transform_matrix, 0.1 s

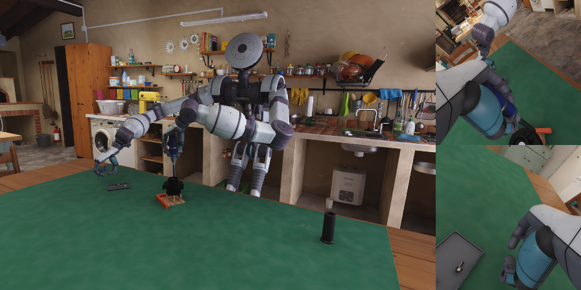R 776 -530 48, 0 -1 -100, 86 -50 0, 4, tips 24 40 133, 27 76 135, 8 54 93. L 712 -97 228, -2 -4 -100, 12 99 -4, 27, tips 20 -33 153, 33 -79 154, 8 -81 154. Base. Camera 1669 665 531, -86 -46 -21, -48 88 2
right matrix: 0.503 0.864 -0.003 0.776 0.864 -0.503 -0.006 -0.530 -0.006 0.001 -1.000 0.048; gripper: 0.004; thumb: 0.024 0.040 0.133; index: 0.027 0.076 0.135; middle: 0.008 0.054 0.093
left matrix: -0.993 0.120 -0.018 0.712 0.121 0.992 -0.035 -0.097 0.013 -0.037 -0.999 0.228; gripper: 0.027; thumb: 0.020 -0.033 0.153; index: 0.033 -0.079 0.154; middle: 0.008 -0.081 0.154
base: 0.000 0.000 0.000

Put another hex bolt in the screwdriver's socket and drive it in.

right matrix: 0.503 0.864 -0.002 0.775 0.864 -0.503 -0.005 -0.530 -0.006 0.001 -1.000 0.048; index: 0.026 0.076 0.135; middle: 0.008 0.054 0.092
left matrix: -0.995 0.094 -0.019 0.712 0.094 0.995 -0.044 -0.096 0.014 -0.046 -0.999 0.232; gripper: 0.012; thumb: 0.022 -0.060 0.145; index: 0.031 -0.067 0.150; middle: 0.008 -0.066 0.148
